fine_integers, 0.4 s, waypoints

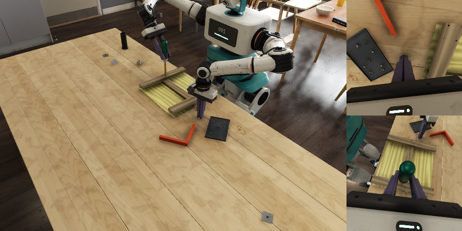R 404 -153 170, -6 61 -79, 99 11 0, 32. L 455 203 12, 1 0 -100, 28 -96 0, 2. Base. Camera 1138 889 839, -46 -61 -65, -80 60 -1
40415,-15268,17043,-17281,-19228,-5987,3194,45550,20310,1244,31073,4363,91,186,0,0,0

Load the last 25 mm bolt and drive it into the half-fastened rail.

40482,-15267,16593,-17218,-19310,-5896,21,45595,20292,1210,31073,4370,84,36,8,-2,1
